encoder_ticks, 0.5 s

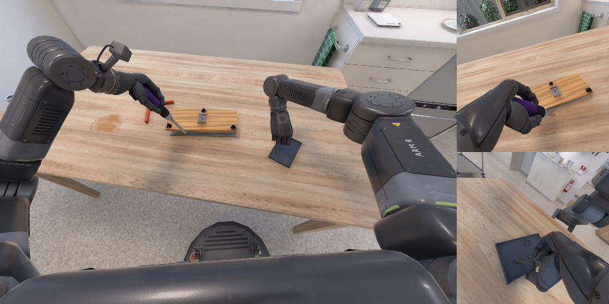R joints 86 26 -100 58 102 -111 -147, 485 -259 33, -1 -17 -99, -100 -6 2, 1, tips 18 35 107, 18 59 108, 6 43 74, -10 40 66, -22 39 59. L joints 59 49 -34 113 64 -85 53, 506 193 222, -5 -37 -93, -100 1 5, 22, tips 15 -27 124, 23 -62 125, 6 -66 125, -11 -43 57, -22 -41 51. Torso joints 244. Base. Head -3 53. Camera 108 -4 558, 53 -4 -85, -6 -100 1
3022,2339,907,2706,3206,787,379,1,18,35,107,18,59,108,6,43,74,-10,40,66,-22,39,59,2725,2602,1656,3333,2779,1080,2651,22,15,-27,124,23,-62,125,6,-66,125,-11,-43,57,-22,-41,51,244,0,0,2048,2010,2649

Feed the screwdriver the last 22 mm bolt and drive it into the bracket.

3008,2343,902,2682,3189,797,345,1,18,35,107,18,60,108,6,43,74,-10,41,65,-22,39,59,2726,2601,1657,3333,2780,1079,2651,7,14,-50,116,22,-52,121,6,-55,121,-10,-43,56,-21,-41,52,244,0,0,2048,2009,2649
